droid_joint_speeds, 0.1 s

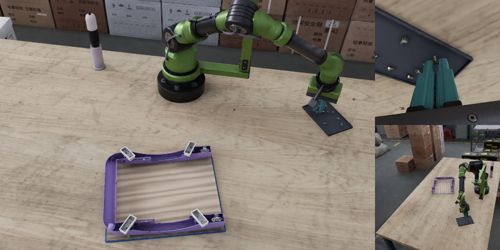R joints -46 50 46 90 -41 60 -87, 56 474 37, -24 5 -97, -24 -97 1, 6. Camera 1114 230 961, -69 -13 -71, -18 98 0

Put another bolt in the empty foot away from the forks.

[-0.02, 0.09, 0.10, -0.06, -0.13, 0.29, -0.65, 0.96]
